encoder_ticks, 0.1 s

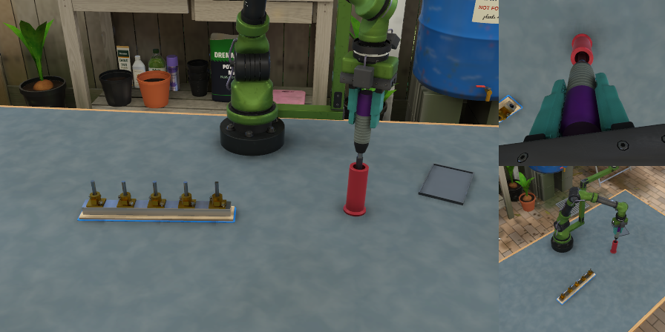R joints -9 14 36 98 -33 84 43, 300 252 216, 0 0 -100, 34 94 0, 32. Camera 1293 145 668, -86 -10 -50, -11 99 -1
1945,2212,2462,3161,1672,3004,2540,32

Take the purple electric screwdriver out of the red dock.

1945,2195,2461,3107,1651,3088,2494,0
